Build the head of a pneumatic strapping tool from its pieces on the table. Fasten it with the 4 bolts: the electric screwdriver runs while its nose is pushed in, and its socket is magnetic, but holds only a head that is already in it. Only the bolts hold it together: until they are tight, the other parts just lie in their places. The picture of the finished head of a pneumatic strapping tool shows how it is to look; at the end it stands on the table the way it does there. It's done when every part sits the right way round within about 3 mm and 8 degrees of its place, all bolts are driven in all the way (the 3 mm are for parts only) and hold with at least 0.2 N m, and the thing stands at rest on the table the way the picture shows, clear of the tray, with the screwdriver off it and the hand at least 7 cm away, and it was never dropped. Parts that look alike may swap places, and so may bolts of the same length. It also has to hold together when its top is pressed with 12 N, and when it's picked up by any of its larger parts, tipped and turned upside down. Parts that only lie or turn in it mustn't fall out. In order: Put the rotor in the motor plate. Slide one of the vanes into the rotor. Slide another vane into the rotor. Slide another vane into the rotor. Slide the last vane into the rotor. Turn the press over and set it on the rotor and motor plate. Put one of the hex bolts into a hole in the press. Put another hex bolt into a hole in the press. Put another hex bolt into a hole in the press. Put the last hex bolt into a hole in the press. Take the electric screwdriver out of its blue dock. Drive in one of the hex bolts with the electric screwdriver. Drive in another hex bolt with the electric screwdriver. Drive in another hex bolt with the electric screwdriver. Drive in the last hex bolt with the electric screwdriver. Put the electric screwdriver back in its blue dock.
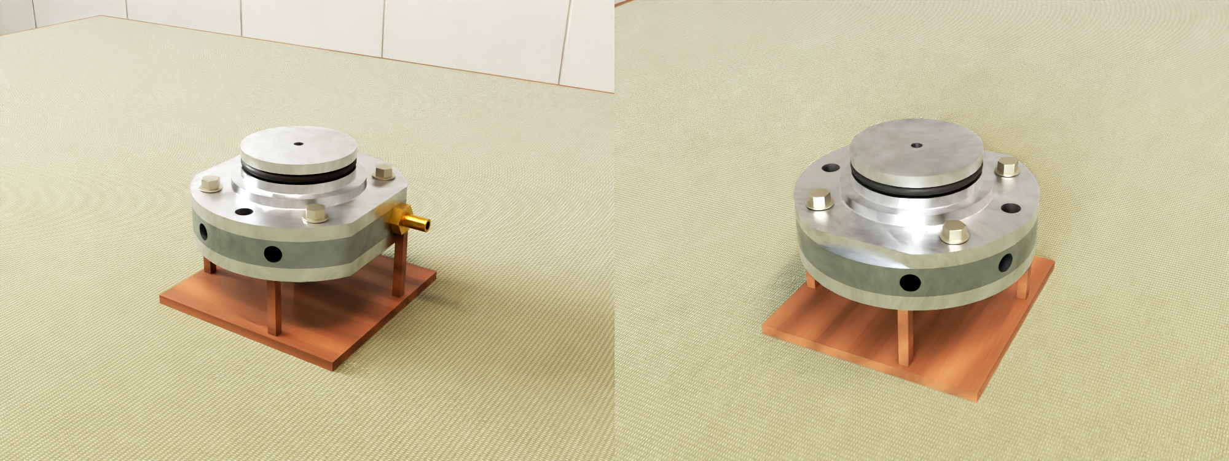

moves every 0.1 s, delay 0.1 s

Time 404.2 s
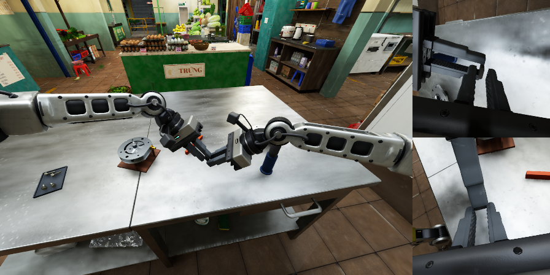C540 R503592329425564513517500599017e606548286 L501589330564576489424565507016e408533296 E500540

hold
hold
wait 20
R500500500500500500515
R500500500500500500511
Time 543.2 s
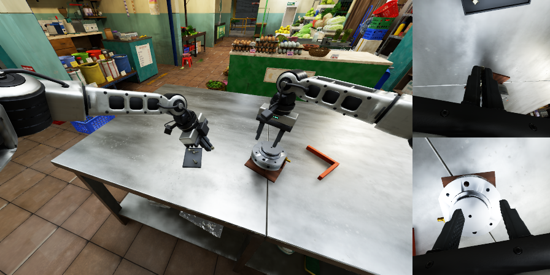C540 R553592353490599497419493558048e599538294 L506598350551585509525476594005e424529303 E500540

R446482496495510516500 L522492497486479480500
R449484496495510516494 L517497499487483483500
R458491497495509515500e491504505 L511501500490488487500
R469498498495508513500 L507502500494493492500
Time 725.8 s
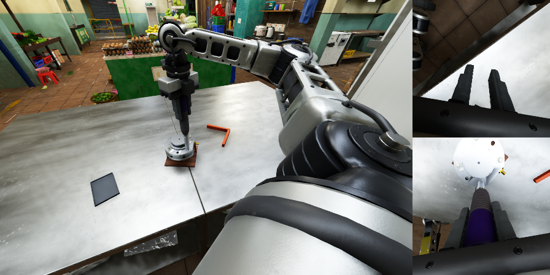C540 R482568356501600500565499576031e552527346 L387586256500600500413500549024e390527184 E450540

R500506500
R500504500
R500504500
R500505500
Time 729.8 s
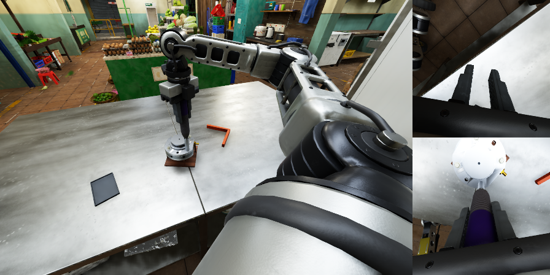C540 R482571357500600500565500576031e552528346 L387586256500600500413500549024e390527185 E450540

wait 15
R501504501
R501498500
R501487500
R499479500
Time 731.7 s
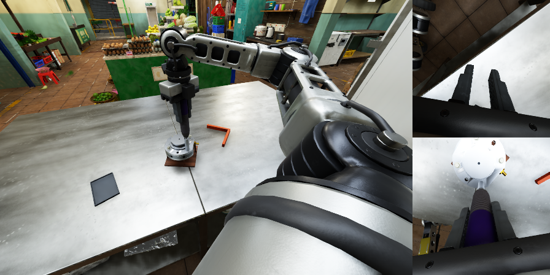C540 R482570356500600500565500576031e552528346 L387586256500600500413500549024e390527184 E450540

R495474500
R487478500
R477487501
R469494501
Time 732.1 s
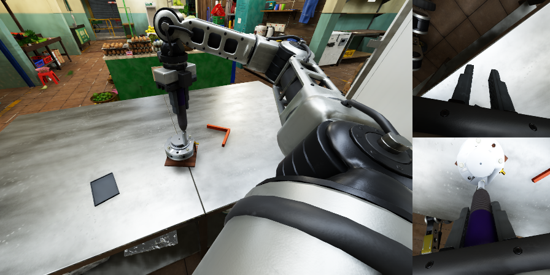C540 R480561357500600500565500576031e548525346 L387586256500600500413500549024e390527184 E450540

R466500501
R469505501
R479511501
R489513501
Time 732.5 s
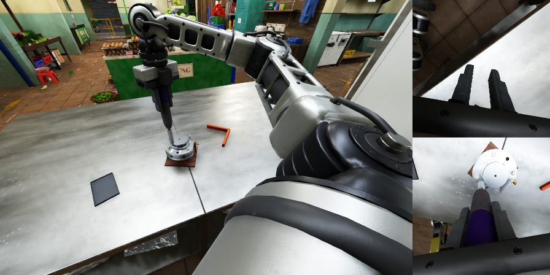C540 R466561357501600500565500576031e535524347 L387586256500600500413500549024e390527184 E450540

R496511501
R499508500
hold
hold
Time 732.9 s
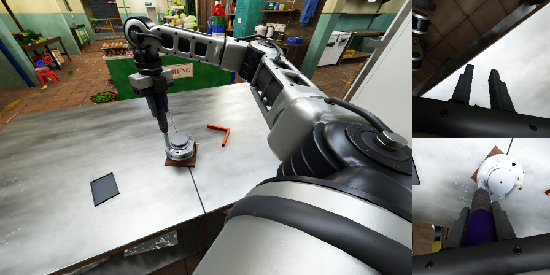C540 R463566357500600500565499576031e533525348 L387586256500600500413500549024e390527184 E450540

hold
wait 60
R500500500
R500501501499500500500
R499502501
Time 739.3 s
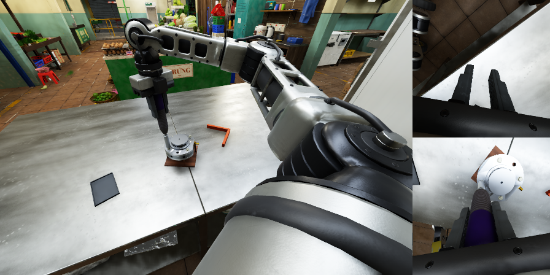C540 R463567357500600500565500576031e533526348 L387586256500600500413500549024e390527184 E450540

R499503500
R500505500
R500506500
R500503500
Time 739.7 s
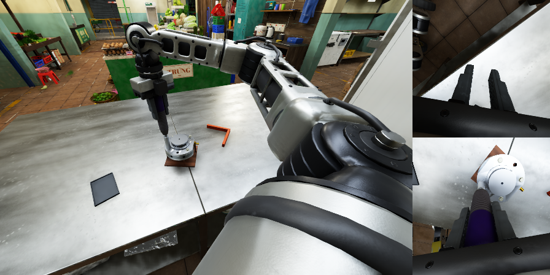C540 R463568358501600499565500576031e533526348 L387586256500600500413500549024e390527184 E450540

R500504500
R500505500
R500505500
R500505500
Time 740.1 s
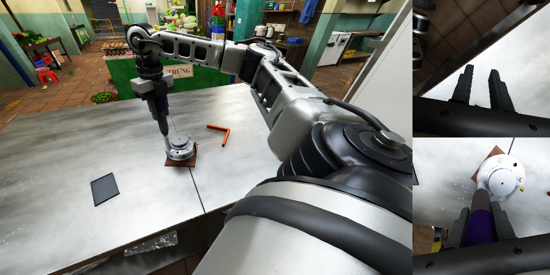C540 R463569358501600500565500576031e533527348 L387586256500600500413500549024e390527184 E450540

R500505500
R500506500
hold
R500506500
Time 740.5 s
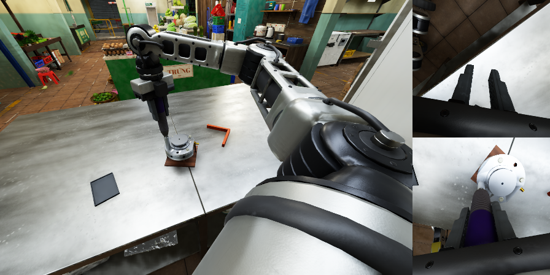C540 R463570358501600500565500576031e533527348 L387586256500600500413500549024e390527184 E450540

hold
R500506500
R500506500
R500507500
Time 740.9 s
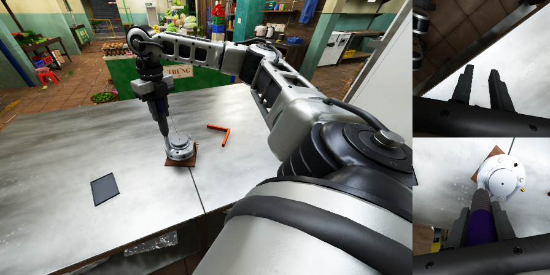C540 R463570358501600500565500576031e533527348 L387586256500600500413500549024e390527184 E450540

hold
R500508500
R500508501
R500508501
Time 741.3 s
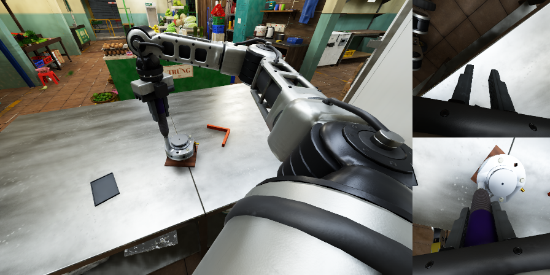C540 R463570358501600500565500576031e533527348 L387586256500600500413500549024e390527185 E450540

R500509501
hold
R500509500e502500500
R500509500
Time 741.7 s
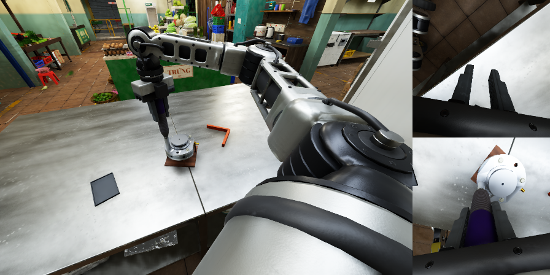C540 R463571358501600500565500576031e533527348 L387586256500600500413500549024e390527185 E450540

hold
R500509501
hold
hold
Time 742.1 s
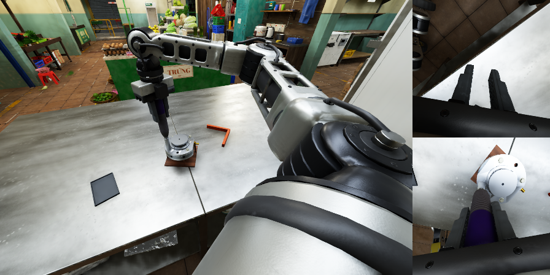C540 R463571358501600500565500576031e533527348 L387586256500600500413500549024e390527185 E450540

hold
hold
hold
hold
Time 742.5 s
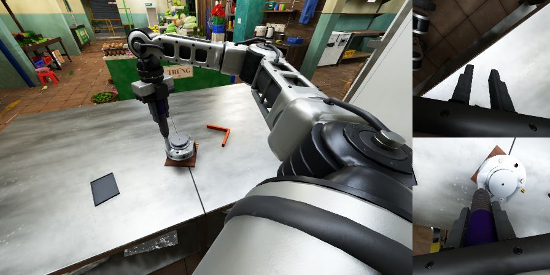C540 R463571358500600500564500576031e533527348 L387586256500600500413500549024e390527185 E450540

hold
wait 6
R500504500
R500500501
R500490501
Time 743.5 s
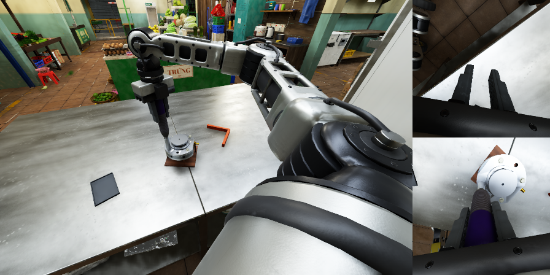C540 R463571358500600500565500576031e533527348 L387586256500600500413500549024e390527184 E450540

R500481501
R503475502
R506475505
R513483512
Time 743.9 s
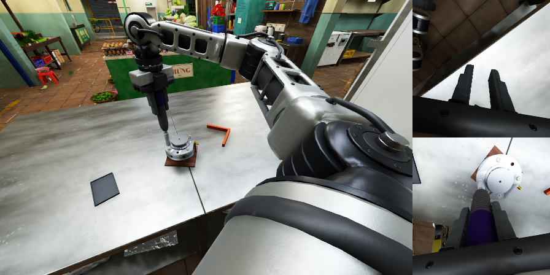C540 R464563358500600499565500576031e533524348 L387586256500600500413500549024e390527184 E450540

R521491519
R527497523
R528499525
R526501523
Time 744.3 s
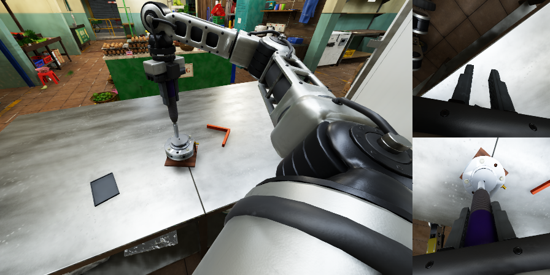C540 R473560367500600499565500576031e539524347 L387586256500600500413500549024e390527184 E450540

R524504520
R518508515
R511513509
R504512504
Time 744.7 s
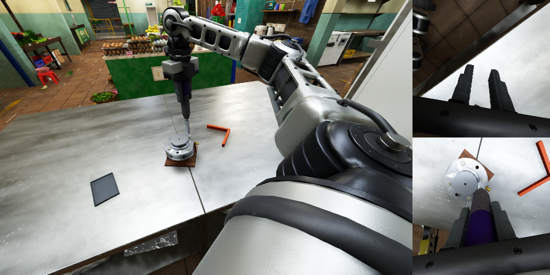C540 R482563375500600499565500576031e545526347 L387586256500600500413500549024e390527184 E450540

R501509502
R500504500
R500501500
hold
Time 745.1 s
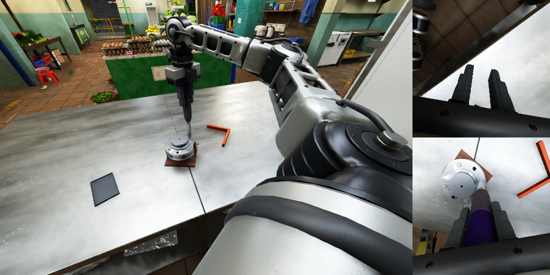C540 R483566375500600499565500576031e547527347 L387586256500600500413500549024e390527184 E450540

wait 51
R500500500
R500501500
R501503500500501500500
R501504500
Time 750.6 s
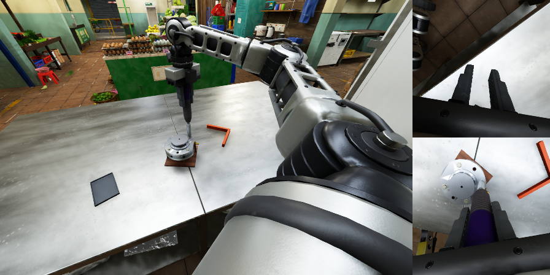C540 R483567375500600499565500576031e547527347 L387586256500600500413500549024e390527184 E450540

R501504500
R500506500
R500507500
R500507500
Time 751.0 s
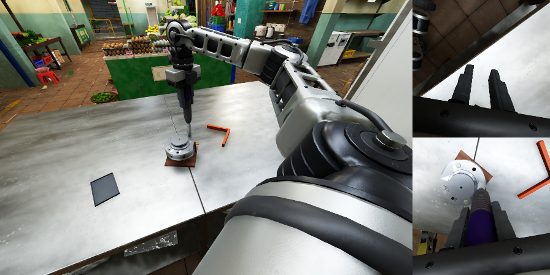C540 R483568376500600500566500575031e547528347 L387586256500600500413500549024e390527184 E450540

R500507500
hold
R501505500
R501504500
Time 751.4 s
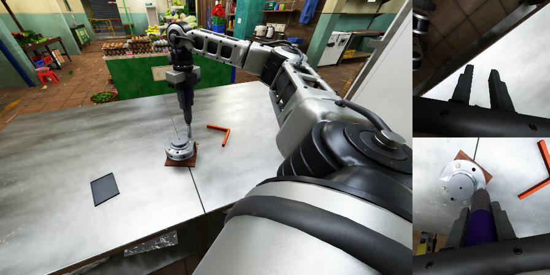C540 R483569376500600500566500575031e547528347 L387587256500600500413500549024e390527184 E450540

R500505500
R500506500
R500506500
R501506500
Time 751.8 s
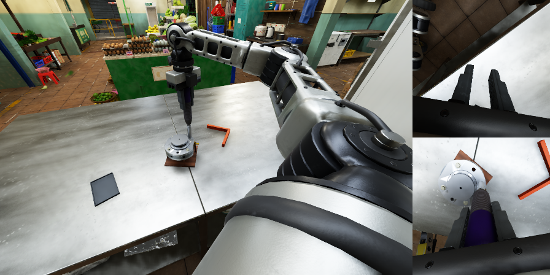C540 R483570376500600500566500575031e547528347 L387586256500600500413500549024e390527184 E450540

R501506501
R500507501
hold
R500507500
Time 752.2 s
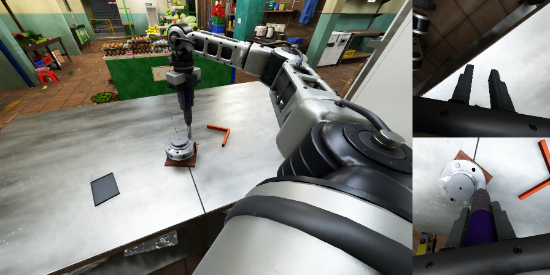C540 R483570376500600499566500575031e547529347 L387586256500600500413500549024e390527185 E450540

hold
R500507501
R500508501
hold
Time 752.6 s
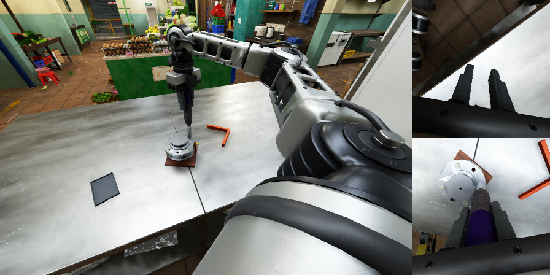C540 R483570376500600499566500575031e547529347 L387586256500600500413500549024e390527185 E450540

R500508501
R500509501
hold
hold
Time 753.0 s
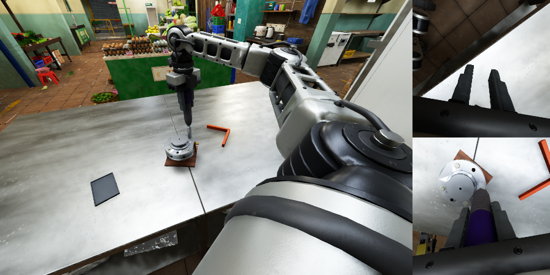C540 R483571376500600499566500575031e547529347 L387586256500600500413500549024e390527185 E450540

hold
hold
hold
hold
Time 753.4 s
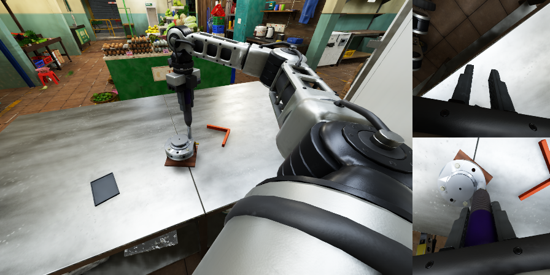C540 R483571376500600499566500575031e547529347 L387586256500600500413500549024e390527185 E450540

hold
hold
R500507501
hold
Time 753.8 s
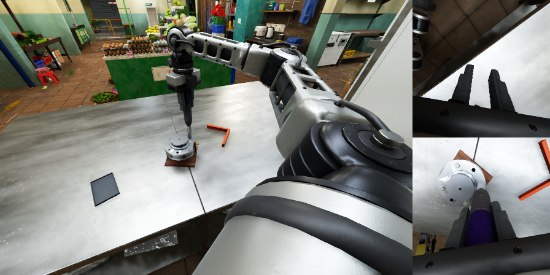C540 R483571376500600499566500576031e547529347 L387586256500600500413500549024e390527185 E450540

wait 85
R500506501
R500503500
R501497500
R501487500e500492499
R500478500
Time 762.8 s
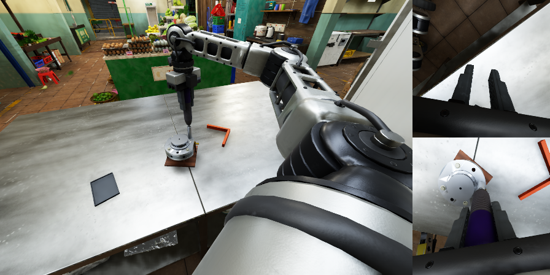C540 R483570376500600499566500575031e548528347 L387586256500600500413500549024e390527184 E450540

R500469500501500500500
R499471499
R499479500
R500488500
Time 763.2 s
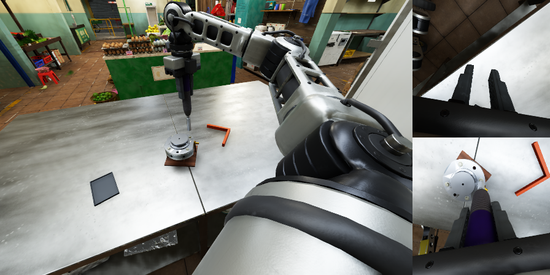C540 R483558375500600500566500575031e546524347 L387586256500600500413500549024e390526184 E450540

R500494500
hold
hold
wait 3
R503499500 L501500502 B500500492
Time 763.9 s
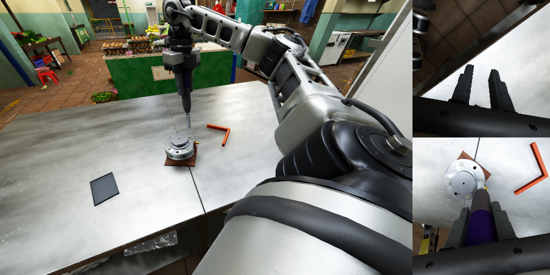C540 R483556376500600500566500575031e545523346 L387586256500600500413500549024e390526184 E450540

R511499502500502500500 L503500509500502500500 B500500477
R525499504500505500500 L506500519500505500500 B500500460
R535500505500506500500 L509500526500506500500 B500500446
R535499504500506501500 L510500526500506500500 B500500437
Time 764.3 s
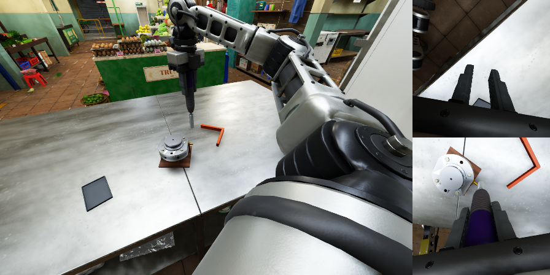C540 R488556376500600500568500573031e550523346 L388586260501600500415501552024e390526188 E450540

R528498502500505500500 L508500521500505500500 B500500433
R517498500500504500500 L505500513500504501500 B500500434
R505499499500501500500 B500500441
R493499499500499500500 L498500495501499500500 B500500453
